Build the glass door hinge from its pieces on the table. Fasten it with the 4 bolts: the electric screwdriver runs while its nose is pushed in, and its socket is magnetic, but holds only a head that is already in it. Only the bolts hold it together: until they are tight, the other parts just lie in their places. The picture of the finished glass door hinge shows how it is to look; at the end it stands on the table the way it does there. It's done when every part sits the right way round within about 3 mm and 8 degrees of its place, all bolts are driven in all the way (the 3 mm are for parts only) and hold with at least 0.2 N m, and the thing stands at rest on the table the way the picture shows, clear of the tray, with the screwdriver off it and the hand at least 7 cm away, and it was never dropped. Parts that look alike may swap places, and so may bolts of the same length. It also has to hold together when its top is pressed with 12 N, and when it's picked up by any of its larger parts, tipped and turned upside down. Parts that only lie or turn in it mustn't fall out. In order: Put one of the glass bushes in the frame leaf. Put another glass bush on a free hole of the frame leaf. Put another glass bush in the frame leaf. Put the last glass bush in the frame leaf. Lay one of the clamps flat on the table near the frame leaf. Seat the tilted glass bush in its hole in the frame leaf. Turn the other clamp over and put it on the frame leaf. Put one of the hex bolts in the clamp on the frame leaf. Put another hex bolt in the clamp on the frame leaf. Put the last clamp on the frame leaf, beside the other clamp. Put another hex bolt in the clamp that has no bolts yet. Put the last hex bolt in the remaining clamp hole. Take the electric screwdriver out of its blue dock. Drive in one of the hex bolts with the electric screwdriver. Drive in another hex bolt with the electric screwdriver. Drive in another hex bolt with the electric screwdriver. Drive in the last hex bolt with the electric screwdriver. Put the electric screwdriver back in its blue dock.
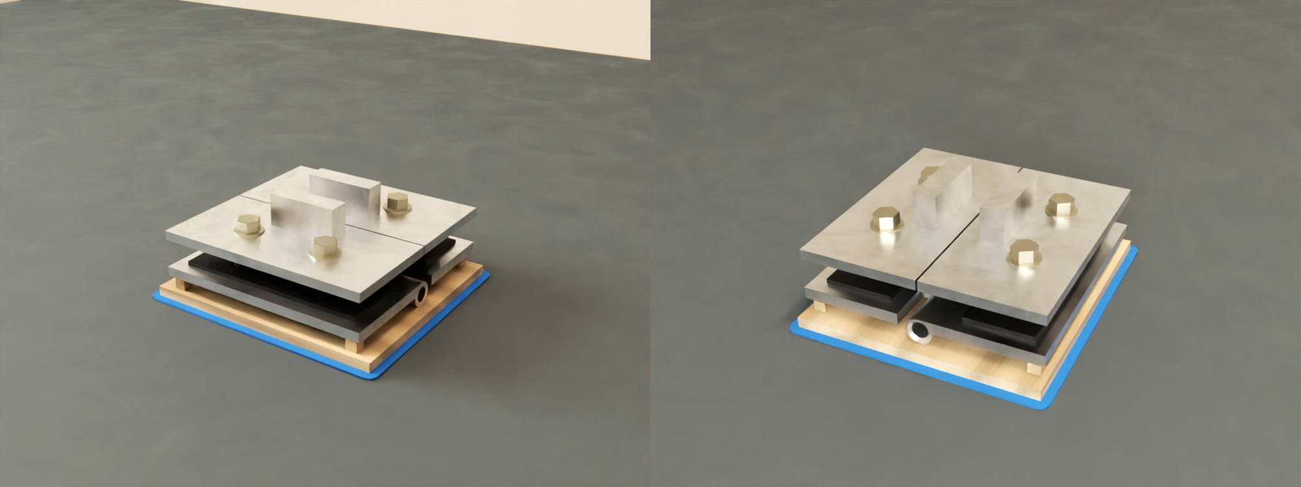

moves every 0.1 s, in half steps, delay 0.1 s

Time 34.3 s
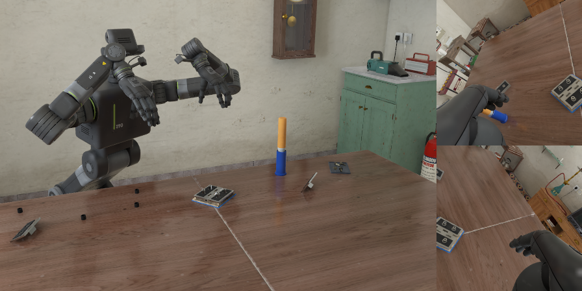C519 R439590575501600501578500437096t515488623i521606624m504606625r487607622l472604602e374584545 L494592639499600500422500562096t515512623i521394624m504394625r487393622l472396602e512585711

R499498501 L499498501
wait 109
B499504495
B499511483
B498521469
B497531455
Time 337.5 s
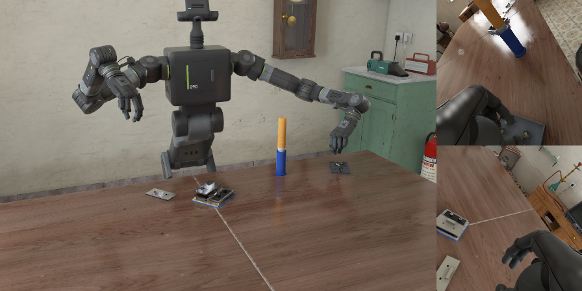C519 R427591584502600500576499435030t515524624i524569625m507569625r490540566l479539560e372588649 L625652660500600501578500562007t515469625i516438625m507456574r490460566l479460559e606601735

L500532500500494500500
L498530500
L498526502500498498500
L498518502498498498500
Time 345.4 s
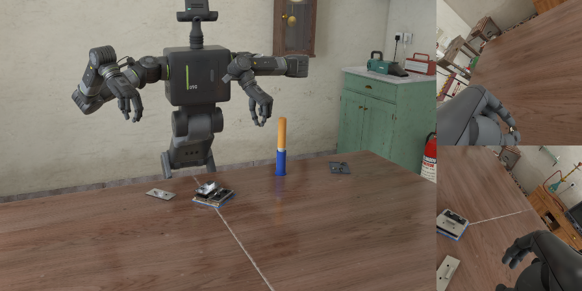C519 R427591584502600500576499435030t515524624i524569625m507569625r490540566l479539560e372588649 L537610617500600500421500561000t516464624i516442625m507456571r490460563l478460557e581565679

L484578498500490500500
L486576496498490500500
L486576496500492500500e476538484
L486574496500490500500
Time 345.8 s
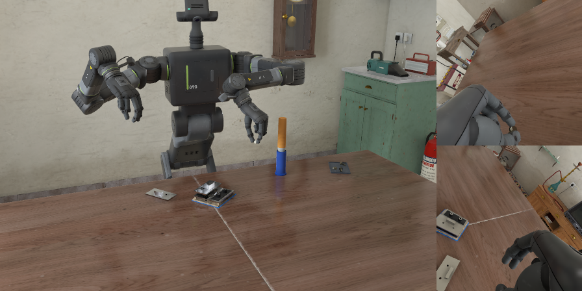C519 R427591584502600500576499435030t515524624i524569625m507569625r490540566l479539560e372588649 L534624616500600500417500556000t516464624i516442625m507456571r490460563l478460557e578572677

L487572492500490500500
L485572490498490502500
L485574492498490500500
L484576496500490500500e465542489
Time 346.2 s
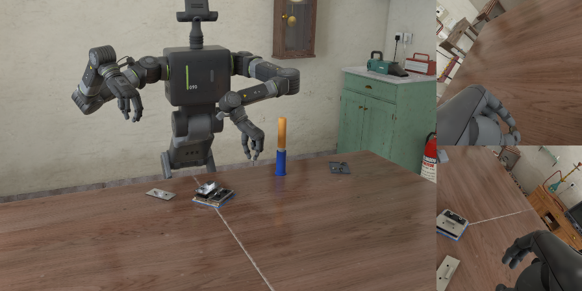C519 R427591584502600500576499435030t515524624i524569625m507569625r490540566l479539560e372588649 L531642613499600500413500549000t516464624i516442625m507456571r490460563l478460557e571583673

L486576496500492500500
L486572496498492500500
L488562498498494500500
L492548499
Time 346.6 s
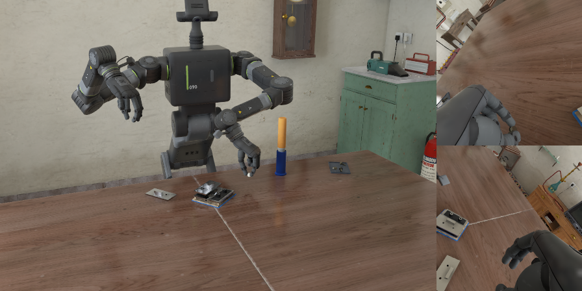C519 R427591584502600500576499435030t515524624i524569625m507569625r490540566l479539560e372588649 L527658612500600500410500543000t516464624i516442625m507456571r490460563l478460557e564591672

L498530500500498500500
L500516500t500497499
hold
hold
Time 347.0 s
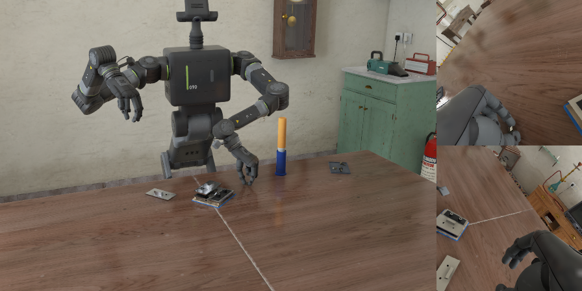C519 R427591584502600500576499435030t515524624i524569625m507569625r490540566l479539560e372588649 L527664612500600500409500542000t516464624i516442625m507456571r490460563l478460557e562594672

hold
Lt500497500
R502496502
L501500504
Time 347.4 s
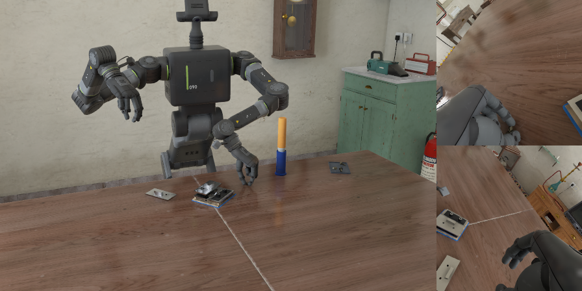C519 R427591584502600500576499435030t515524624i524569625m507569625r490540566l479539560e372588649 L527664611500600500409500542000t516464624i516442625m507456571r490460563l478460557e562594672

hold
hold
hold
hold
hold
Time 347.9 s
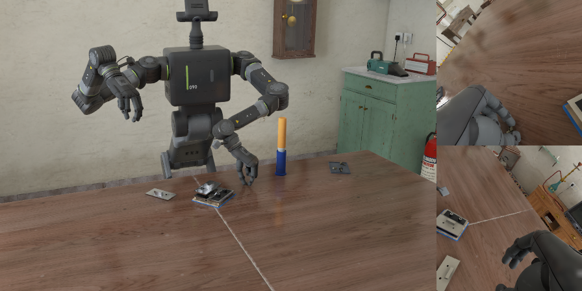C519 R427591584502600500576499435030t515524624i524569625m507569625r490540566l479539560e372588649 L527664611500600500409500542000t516464625i516442625m507456571r490460563l478460557e562594672

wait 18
Ri500501501
Rt500493502i499509502m499493495
Rt500481502i497521502m498479481
Rt500472501i496526500m499476464
Rt500472498i495527497m501483457
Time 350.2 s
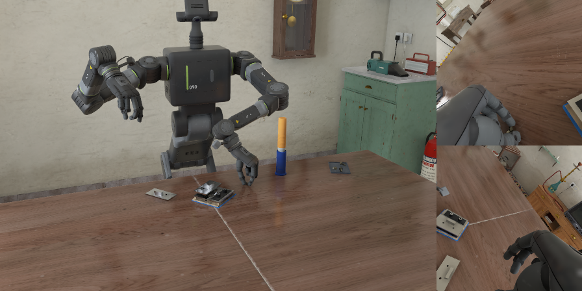C519 R427591584502600500576499435042t515512626i522584628m505554613r490540566l479539560e372588649 L527664611500600500409500542000t516464625i516442625m507456571r490460563l478460557e562594672

Rt500481496i494517496m501495470
Rm501500487
Rt500496499m500500496
hold
